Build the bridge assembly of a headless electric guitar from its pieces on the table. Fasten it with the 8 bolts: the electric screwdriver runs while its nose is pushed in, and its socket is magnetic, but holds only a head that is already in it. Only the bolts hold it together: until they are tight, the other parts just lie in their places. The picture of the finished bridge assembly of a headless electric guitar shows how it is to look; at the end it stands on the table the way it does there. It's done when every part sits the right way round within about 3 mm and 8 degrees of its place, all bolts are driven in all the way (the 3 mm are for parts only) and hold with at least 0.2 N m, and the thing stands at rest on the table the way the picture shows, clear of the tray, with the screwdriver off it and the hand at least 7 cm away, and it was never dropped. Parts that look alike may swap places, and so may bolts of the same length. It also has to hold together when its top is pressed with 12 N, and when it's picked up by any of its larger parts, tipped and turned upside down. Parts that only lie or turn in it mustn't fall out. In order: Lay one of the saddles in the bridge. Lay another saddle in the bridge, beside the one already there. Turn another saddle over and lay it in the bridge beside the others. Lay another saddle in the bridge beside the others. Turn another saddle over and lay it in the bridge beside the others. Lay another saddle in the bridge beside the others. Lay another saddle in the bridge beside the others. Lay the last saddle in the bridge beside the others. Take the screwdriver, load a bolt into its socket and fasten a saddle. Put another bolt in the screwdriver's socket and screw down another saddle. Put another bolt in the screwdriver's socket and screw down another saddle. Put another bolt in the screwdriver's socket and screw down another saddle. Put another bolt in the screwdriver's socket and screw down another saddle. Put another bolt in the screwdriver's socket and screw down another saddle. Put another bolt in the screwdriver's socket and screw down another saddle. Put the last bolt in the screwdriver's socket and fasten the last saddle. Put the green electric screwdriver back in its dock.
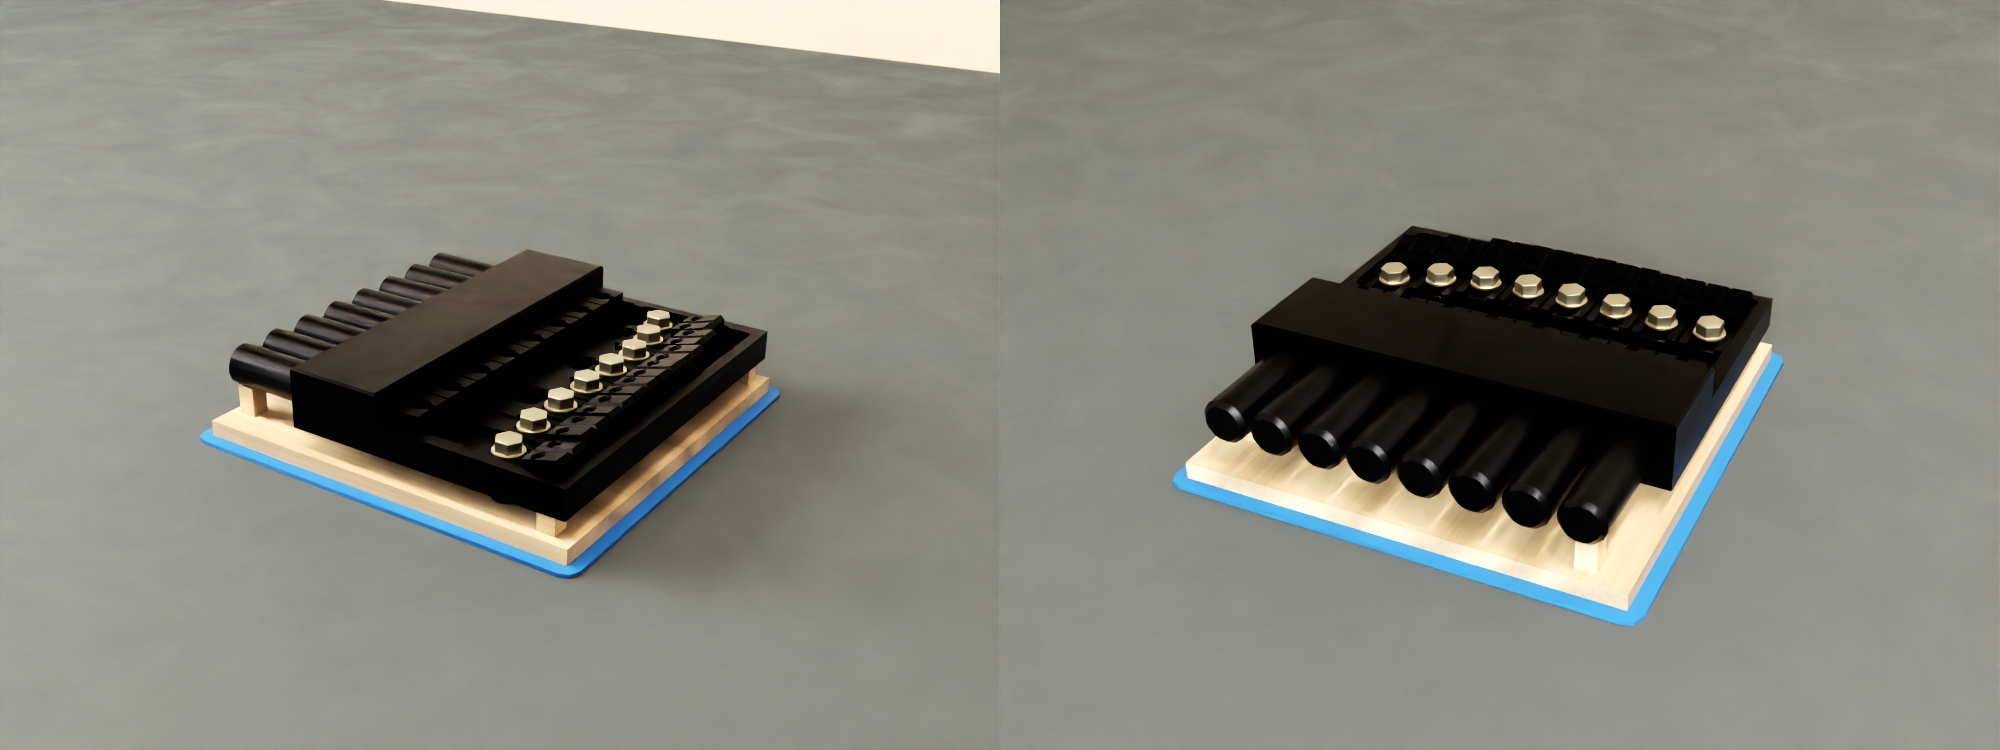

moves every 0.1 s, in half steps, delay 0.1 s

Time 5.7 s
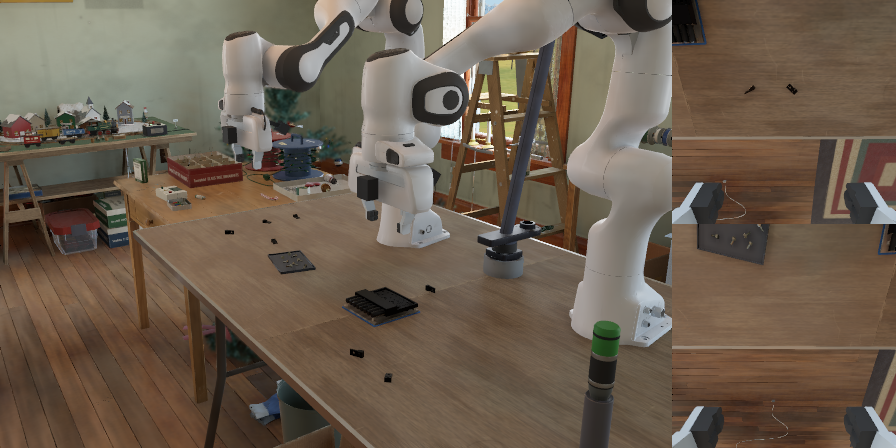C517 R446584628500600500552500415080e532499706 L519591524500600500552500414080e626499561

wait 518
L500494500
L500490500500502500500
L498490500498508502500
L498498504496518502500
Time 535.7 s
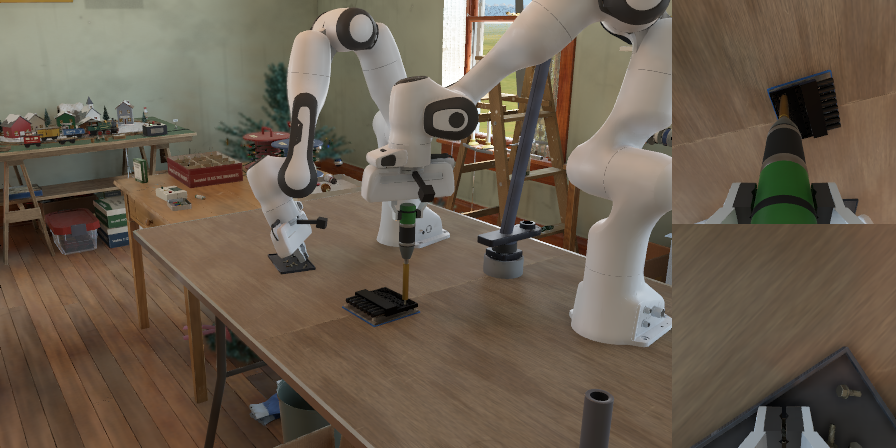C517 R475661672541591489475500403003e503511701 L536607590499600500404499472035e640499580

L504500498
L504502498
hold
L500502500
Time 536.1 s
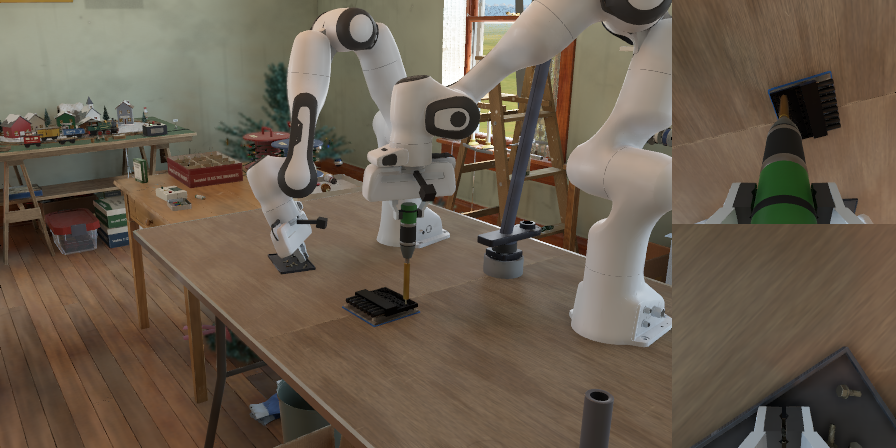C517 R475661672541591489475500403003e503511701 L536607589499600500404499472035e641499580

L500504500
L500506500
L500504500
hold
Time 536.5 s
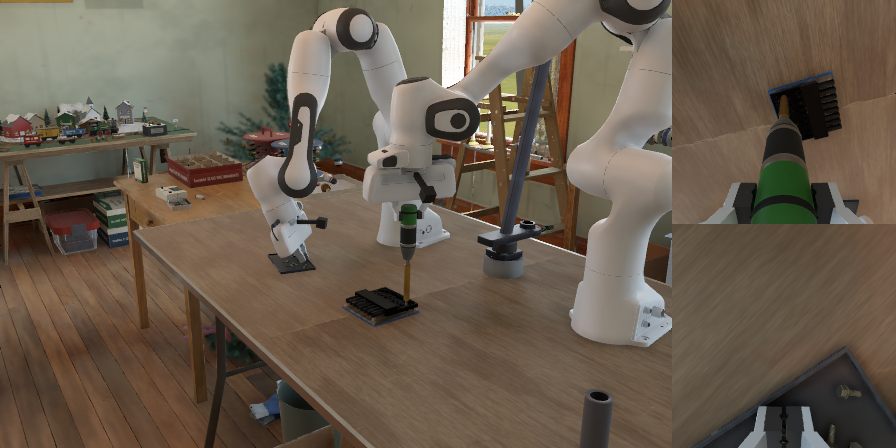C517 R475661672541591489475500403003e503511701 L536608589499600499404499472035e640499580

hold
hold
L500504500
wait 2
L502504500e491496470
hold
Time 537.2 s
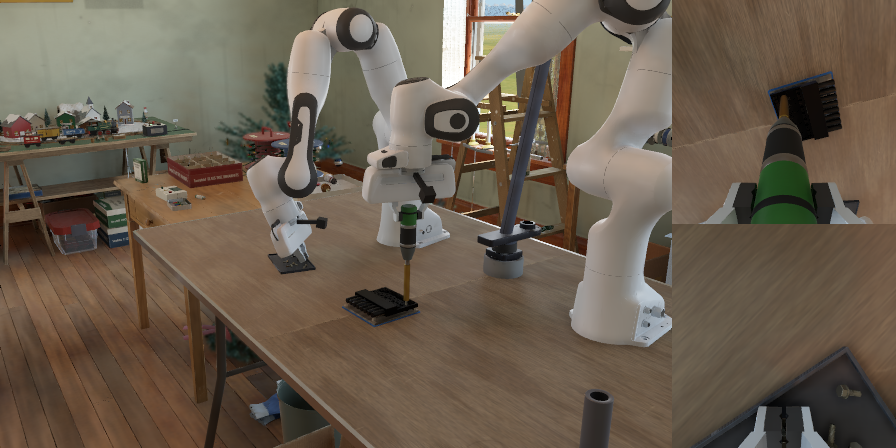C517 R475661672541591489475500403003e503511701 L536608589499600499404499472035e640499580

hold
L500504500
hold
hold
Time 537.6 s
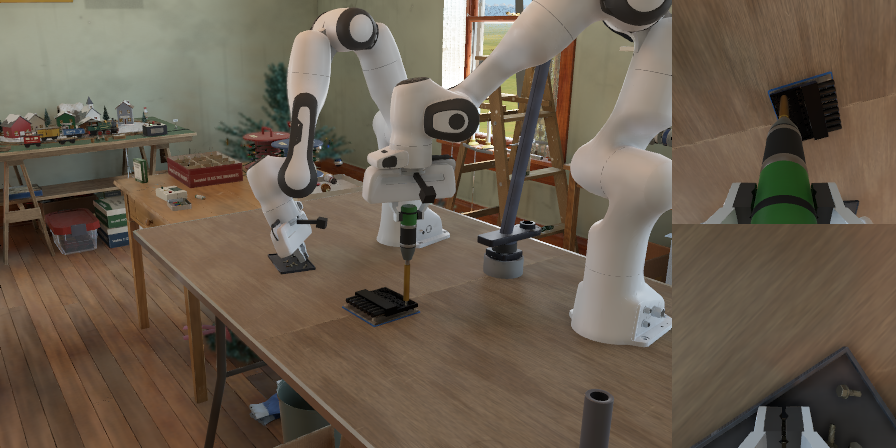C517 R475661672541591489475500403003e503511701 L536608589499600499404499472035e639498576

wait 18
L502502500
hold
L502498500
L500496500
L500494500
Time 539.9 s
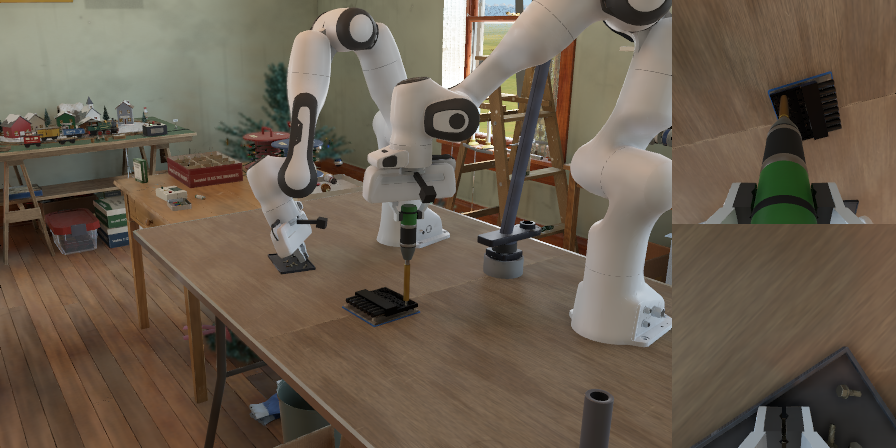C517 R475661672541591489475500403003e503511701 L536608589499600499404499472035e639498576

L500490500
L500488500
hold
L500496498
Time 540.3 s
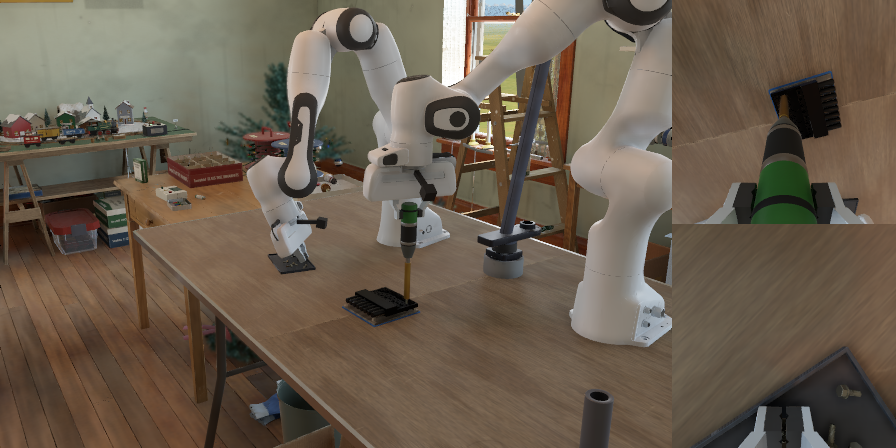C517 R475661672541591489475500403003e503511701 L536606589499600500404499472035e640498576

hold
L500500498
L500504500
L500506500
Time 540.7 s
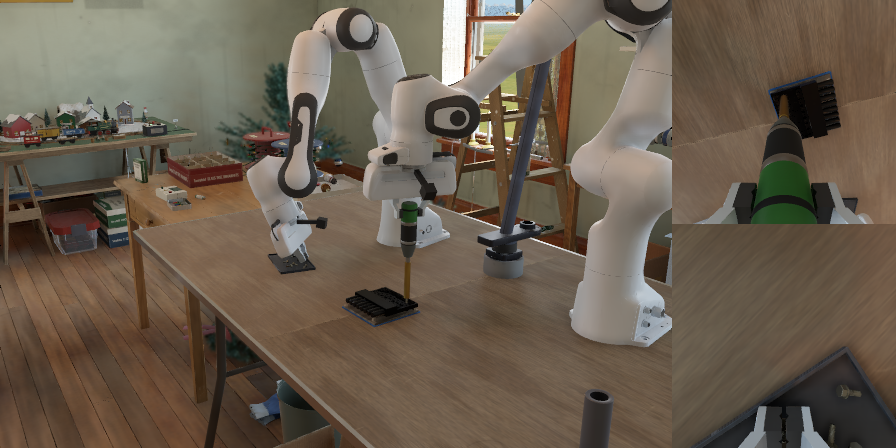C517 R475661672541591489475500403003e503511701 L536606589499600500404498472035e641498576

L500504500
L500504500
L500504500
L502504500
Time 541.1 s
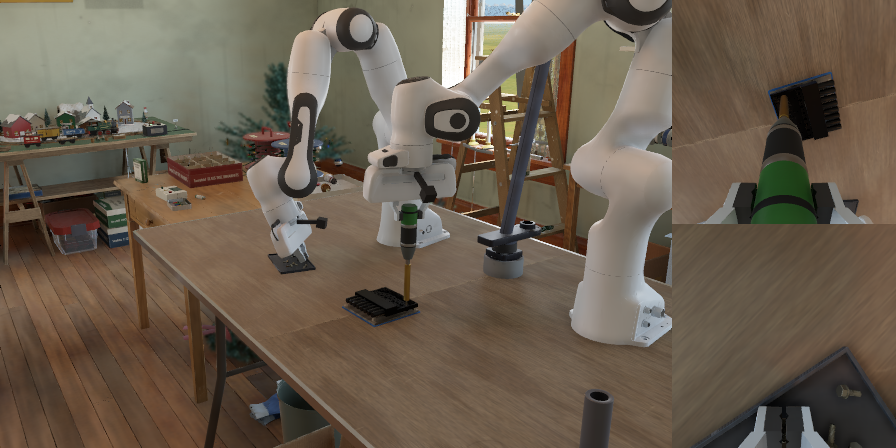C517 R475661672541591489475500403003e503511701 L536608589499600500404498472035e640498576

L502506500
hold
hold
hold
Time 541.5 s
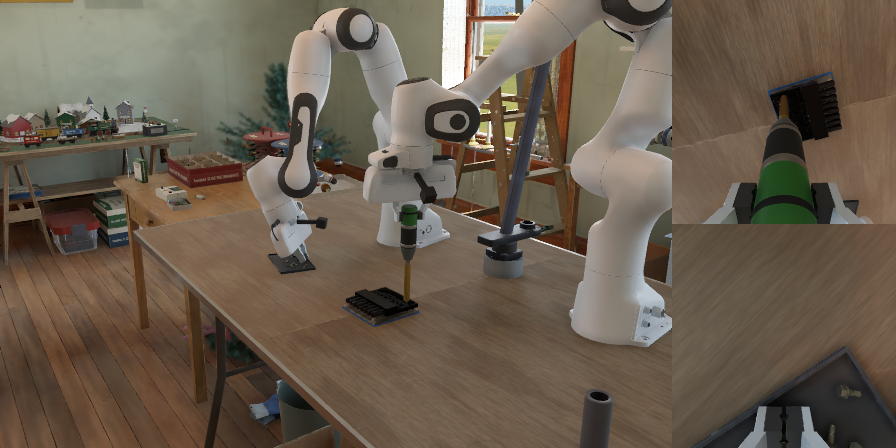C517 R475661672541591489475500403003e503511701 L536608589498600499404498472035e639498576

hold
hold
Le493498482
hold
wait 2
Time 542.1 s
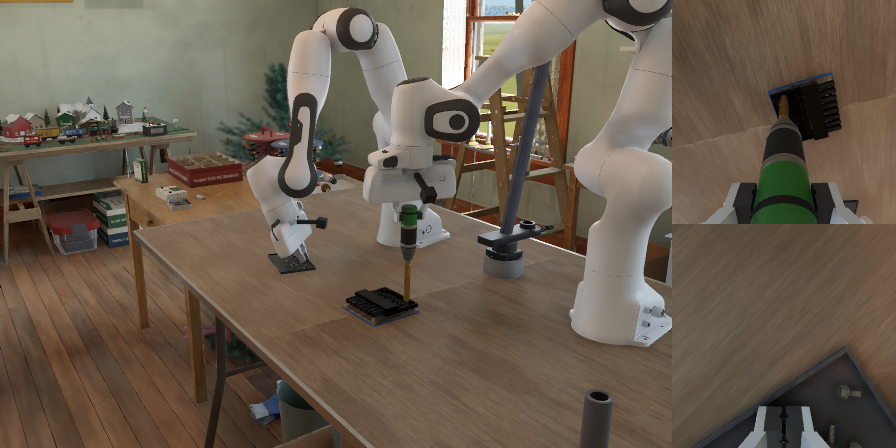C517 R475661672541591489475500403003e503511701 L536608589498600499404498472035e639498574

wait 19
L500502500
L500500500
L502498500
L502496500
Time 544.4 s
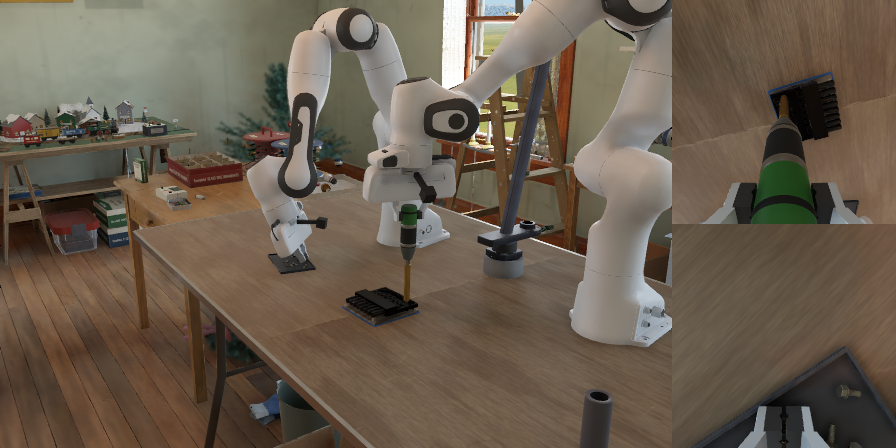C517 R475661672541591489475500403003e503511701 L536608589499600499404499472035e639498574

L500492500
L500488500
L500490500
L500494500
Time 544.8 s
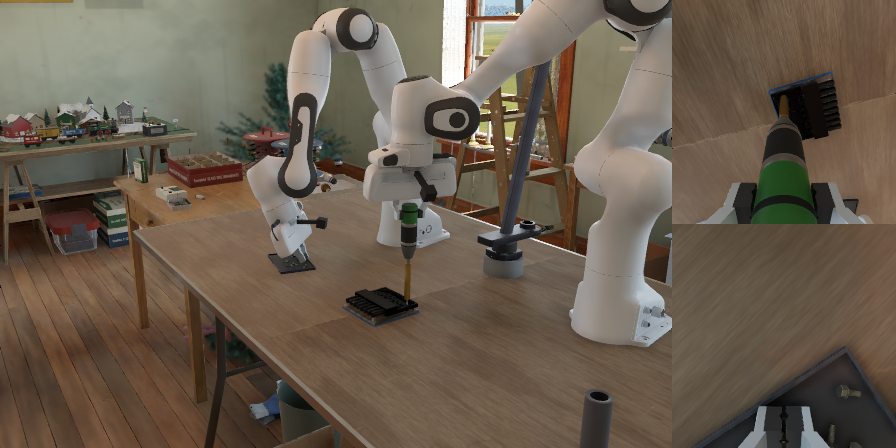C517 R475661672541591489475500403003e503511701 L537607589499600500404499472035e640498574

L500498498
hold
L500502500
L500504500
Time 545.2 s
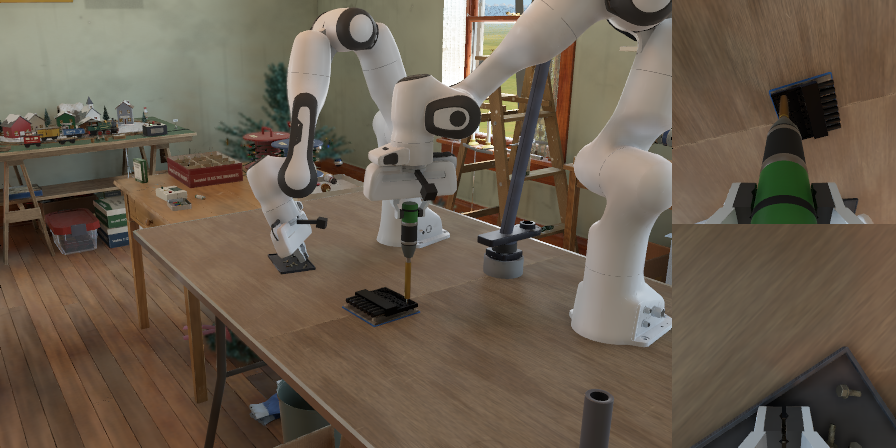C517 R475661672541591489475500403003e503511701 L537606589499600500404499472035e640498574

L500506500
L500504500
L500504500
L500504500
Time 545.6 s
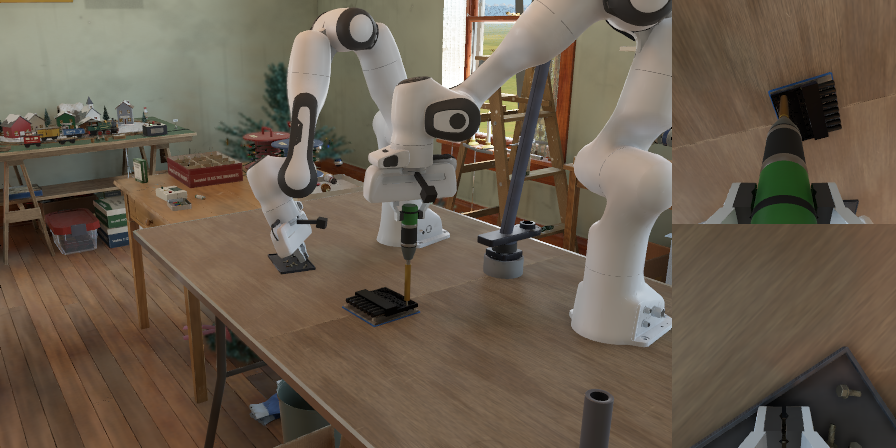C517 R475661672541591489475500403003e503511701 L537607589499600500404499472035e639498574

hold
L500506500
hold
hold
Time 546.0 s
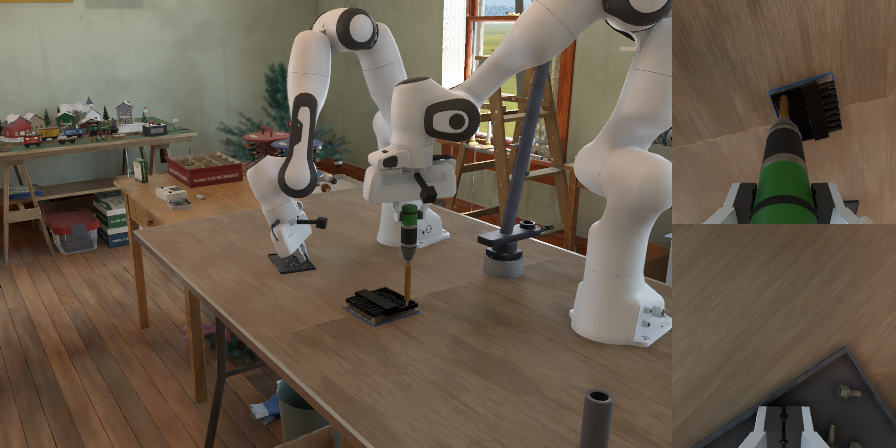C517 R475661672541591489475500403003e503511701 L536608589499600500404499472035e639498574

hold
hold
Le496498488
hold
hold
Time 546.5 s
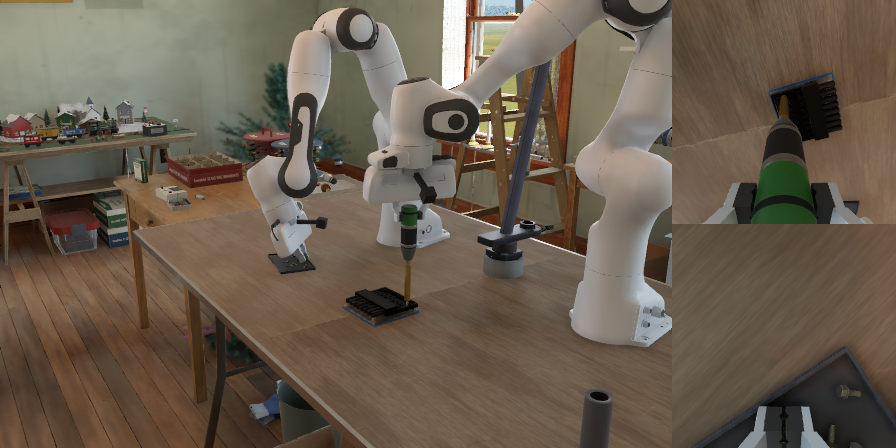C517 R475661672541591489475500403003e503511701 L536608589499600500404499472035e639498573

hold
L502504500
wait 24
R500498500
R500494500 L500504500
R500488498498498500500 L498506502
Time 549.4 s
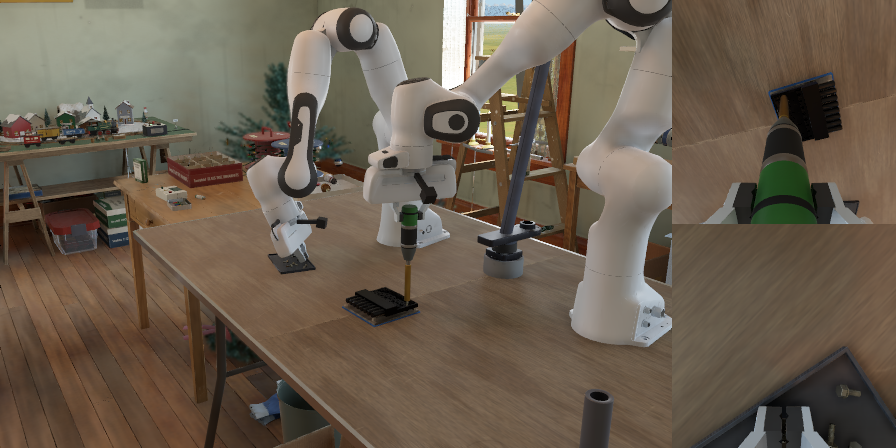C517 R475660672541591489475500403003e503511701 L536608589499600500404499472035e639498572

R500478490496494500500 L496510502
R501470478490488502500 L496512504
R500464458480476505500 L496512504
R500462440468462507500 L496512504
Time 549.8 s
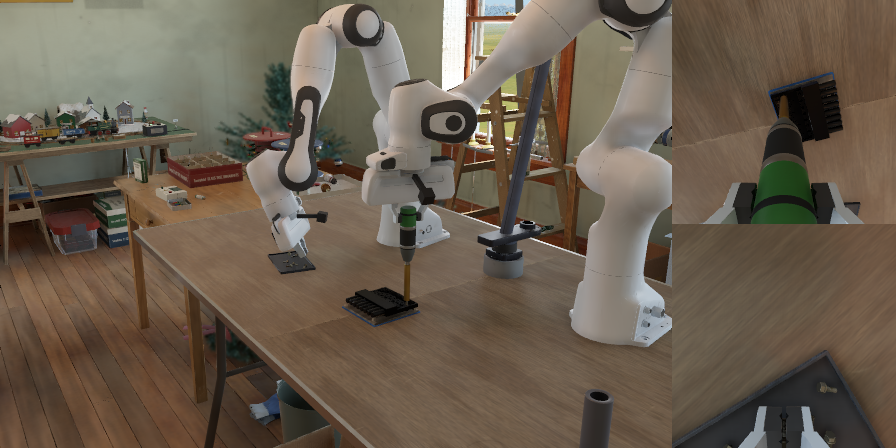C517 R475655669540591487482494402003e507509702 L536609589500600500404500472035e637498572

R501458420458450510500
R500458408449442516500
R502460400447440520500
R504460398447440522500 L498504502
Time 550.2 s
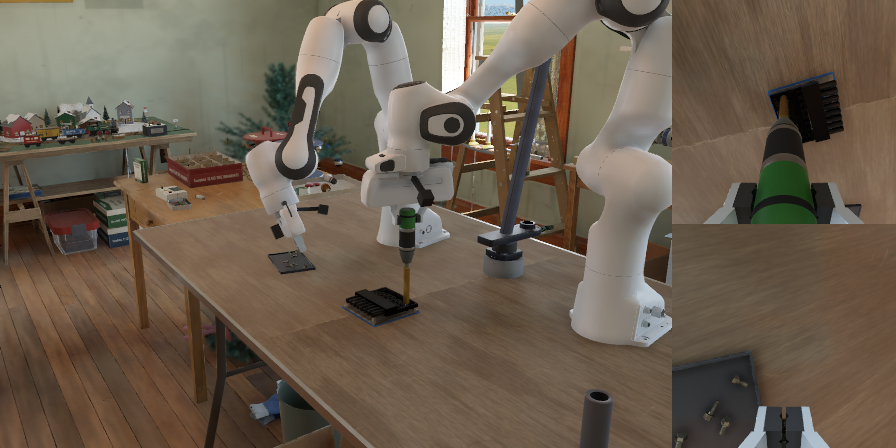C517 R475647652539588474522463409003e512506702 L535610590500600499404500472035e636498572

R504456396447440524500
R502452396447442528500
R498454396447444532500 L500504500
R498458396447446534500 L500506502
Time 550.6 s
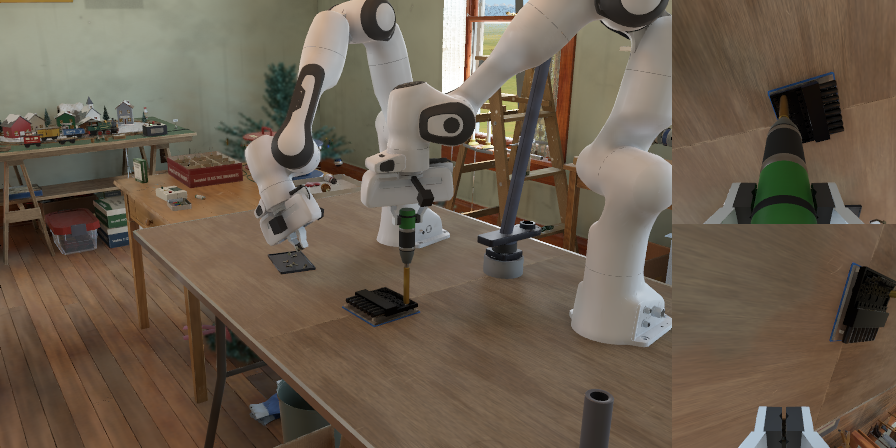C517 R476637630538582458564444447003e513506701 L535610590500600499404500472035e635498572

R502462398446446536500
R504464396446448540500 L498506500
R504464396448450542500
R504466396450452544500 L500506500
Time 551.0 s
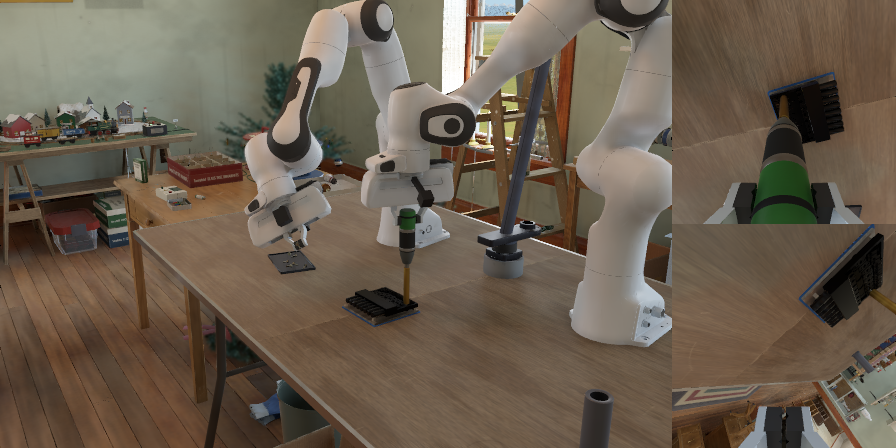C517 R477629608536574443590456500003e511508698 L535610590500600499404500472035e635498572

R500466400452458544500
R502470410458464538500
R503476426467474531500
R504482446477482521500 L500506500
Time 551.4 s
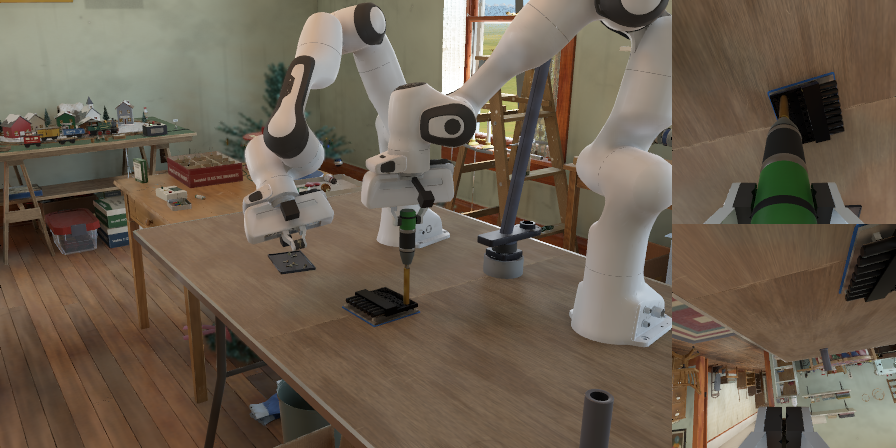C517 R477623589535565432592489537003e506512695 L536610590500600499404499472035e635498572

R505490466488490512500
R505494482
hold
hold
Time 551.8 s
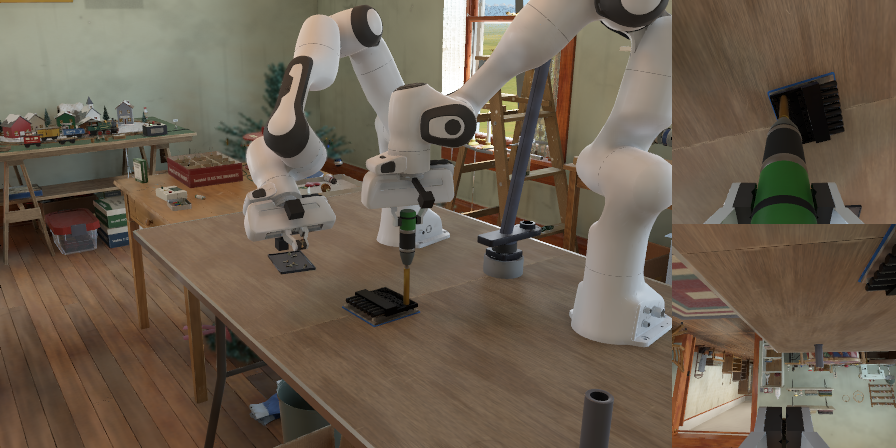C517 R479620582534562429590500544003e503514693 L536611590500600499404499472035e635498572

hold
hold
hold
R500500500500500502500
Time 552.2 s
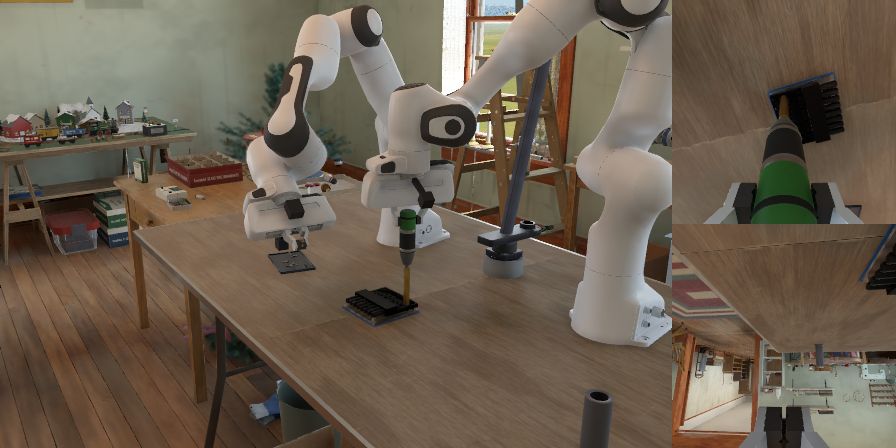C517 R478620582534562429590500543003e503514693 L536611590500600499404499472035e635498572

hold
hold
hold
hold
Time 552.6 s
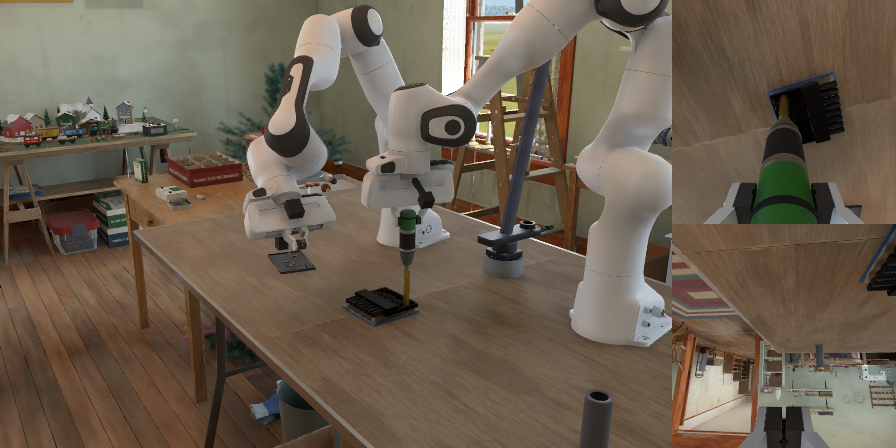C517 R478620582534562429590500543003e503514693 L536611590500600499404499472035e635498572

hold
hold
hold
hold
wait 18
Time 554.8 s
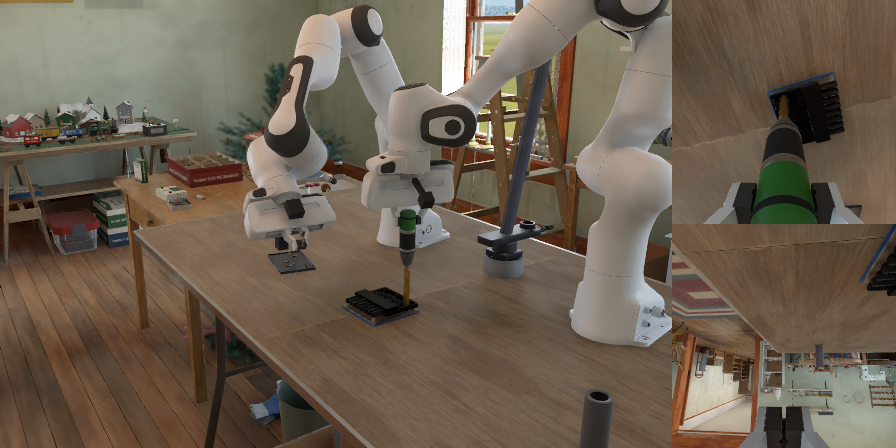C517 R478620582534562429590500543003e503514693 L536611590500600499404499472035e635498572

L498504500
hold
hold
hold
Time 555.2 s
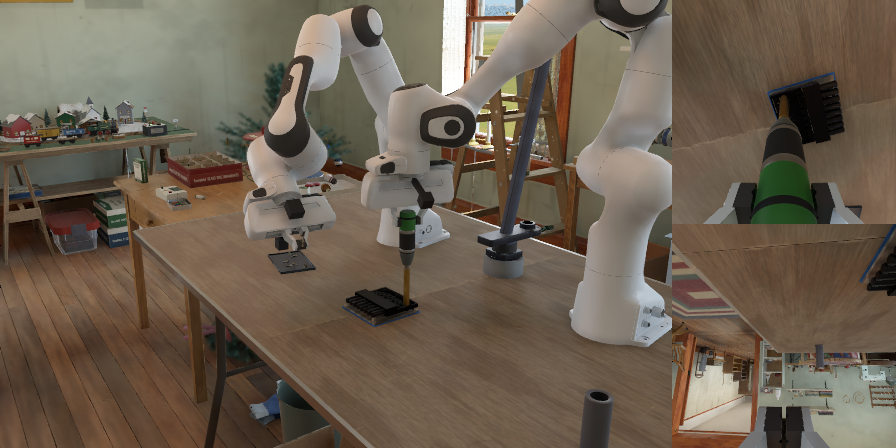C517 R478620582534562429590500543003e503514693 L536611590500600499404500472035e635498572

hold
hold
hold
L500504502
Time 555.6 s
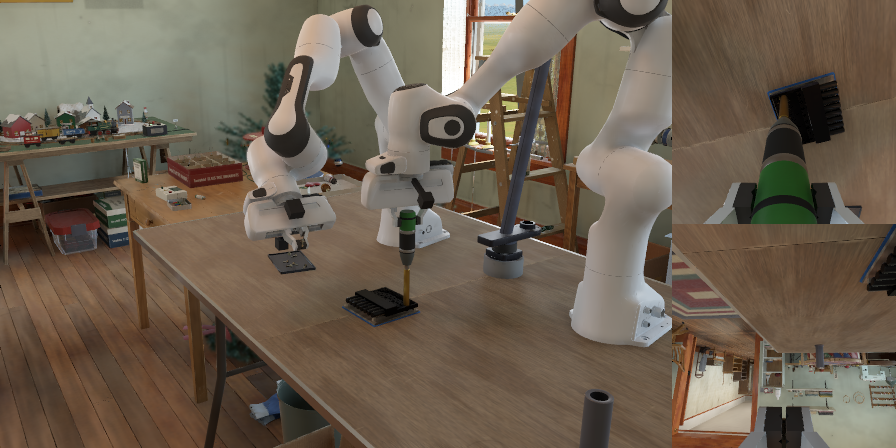C517 R478620582534562429590500543003e503514693 L536611590500600499404500472035e635498572

hold
hold
hold
hold
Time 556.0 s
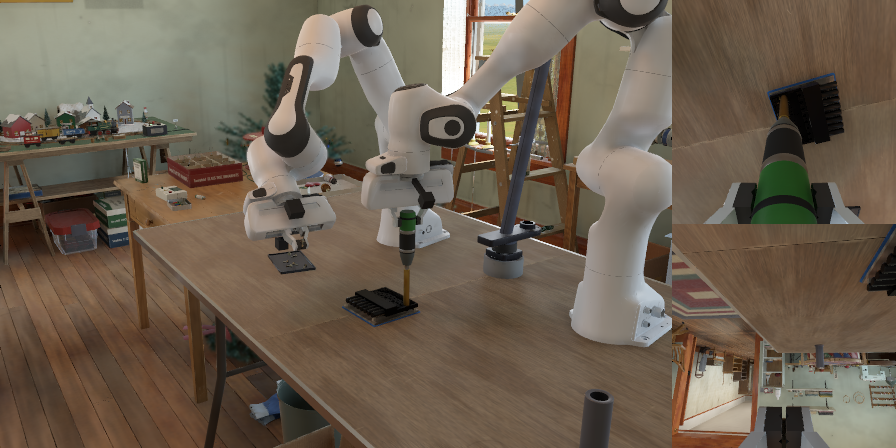C517 R478620582534562429590500543003e503514693 L536611590500600499404499471035e635498572

hold
hold
hold
hold
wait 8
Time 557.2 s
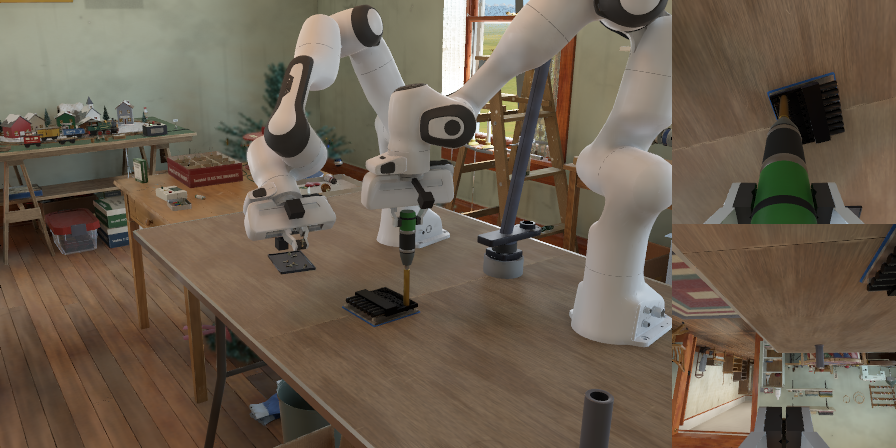C517 R478620582534562429590500543003e503514693 L536611590500600499404499472035e635498572

hold
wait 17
L500502500
L500500500
L500494500
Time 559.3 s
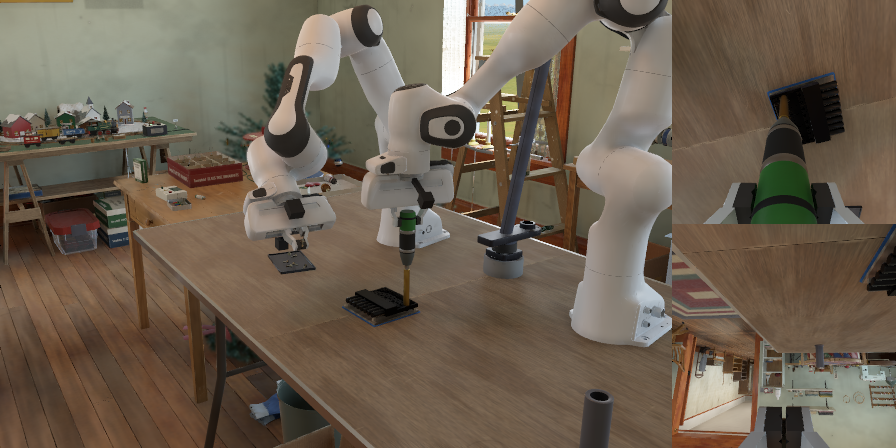C517 R478620582534562429590500543003e503514693 L536611590500600499404499472035e635498572

L500490502
L496478502
L490460502
L478444497
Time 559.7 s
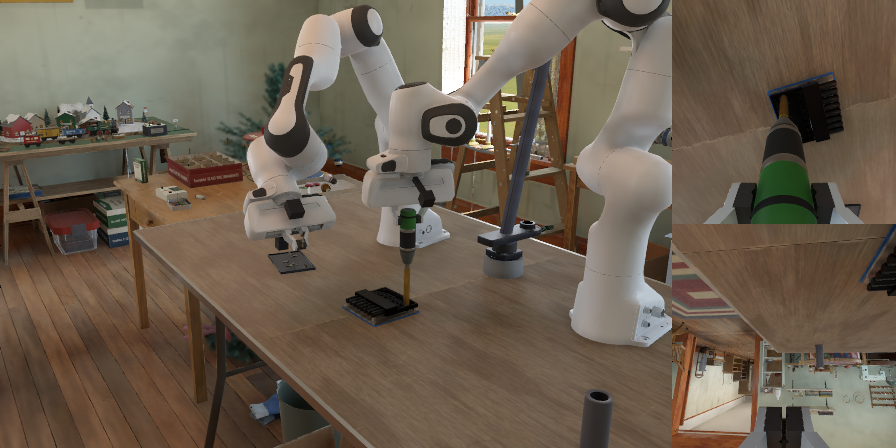C517 R478620582534562429590500543003e503514693 L536609590499600499404499472035e636498572

L466436495
L452426492
L440420490
L430420487
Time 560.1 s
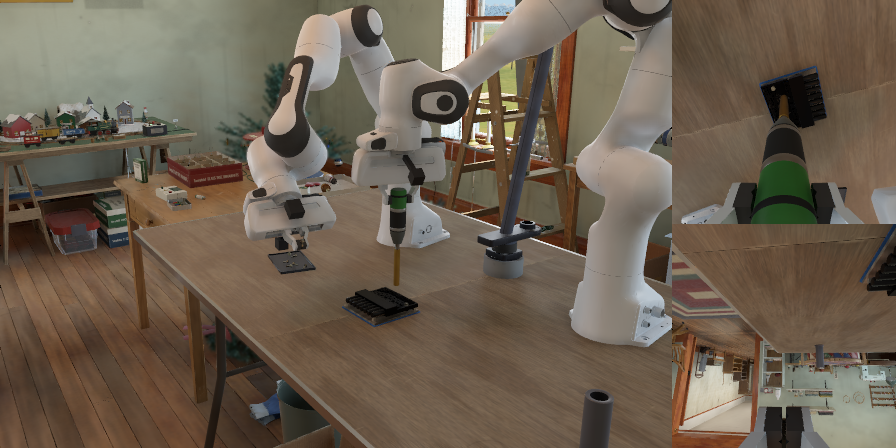C517 R478620582534562429590500543003e503514693 L529596589499600500404499472035e638498572

L425424485
L421428485
L419430483
L417432481
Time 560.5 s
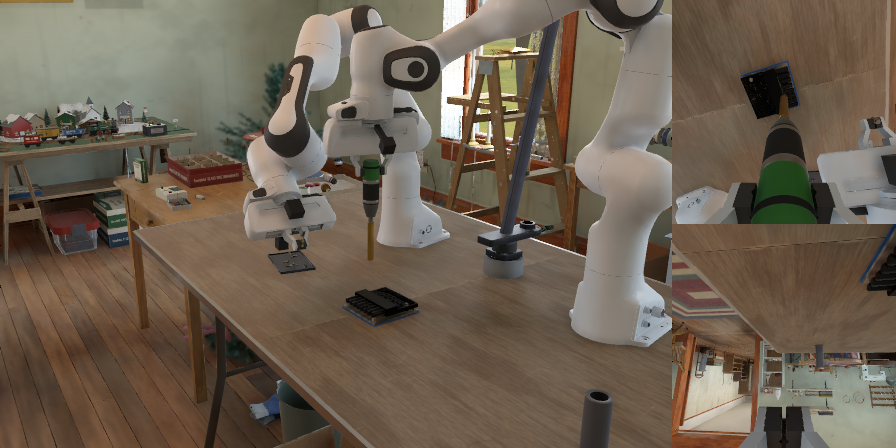C517 R478620582534562429590500543003e503514693 L514580586499600500404499472035e629498570

L415434481
L415442483
L417454485
L424470487
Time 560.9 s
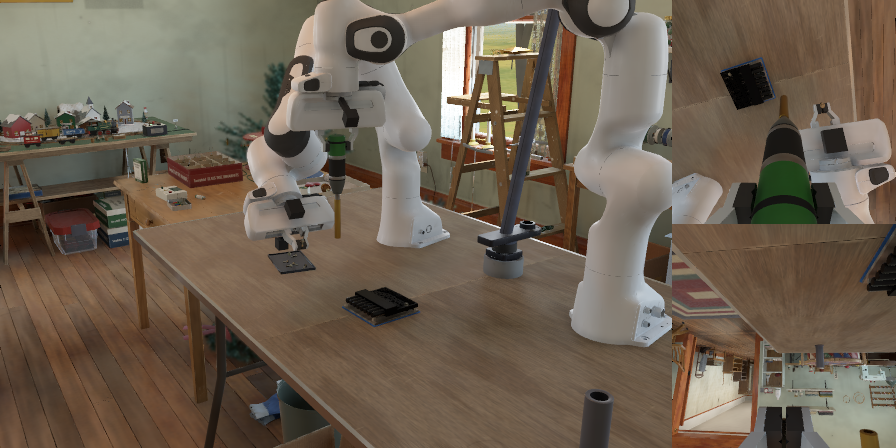C517 R478620582534562429590500543003e503514693 L496567582499600500404499472035e615501567

L434482487
L454492492
L474498499
L490498504
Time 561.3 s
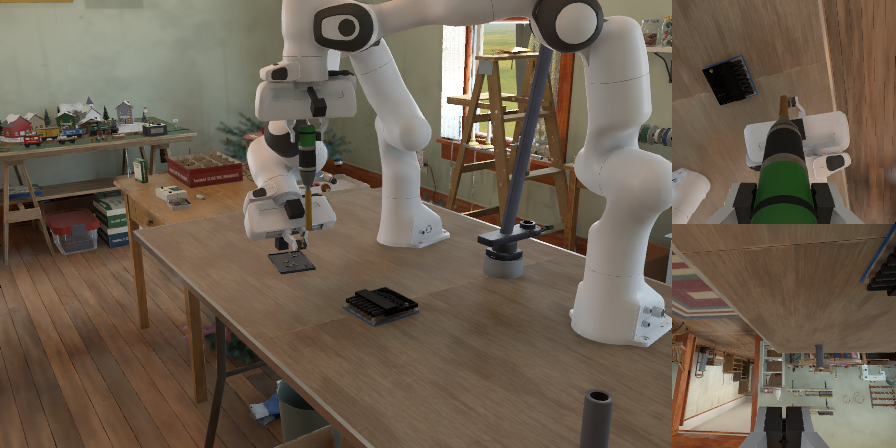C517 R479620582534562429590500543003e503514693 L482562579499600500404499472035e602506565

hold
L500498500
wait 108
L500500500
L500502500500500498500
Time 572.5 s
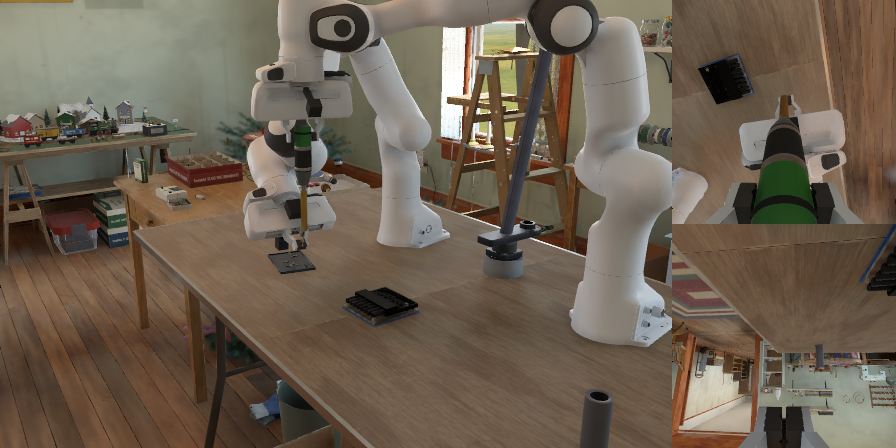C517 R478620582534562429590500543003e503514693 L481563580499600500404498472035e601507565

L500504500
L502504502500500498500
hold
L500500500
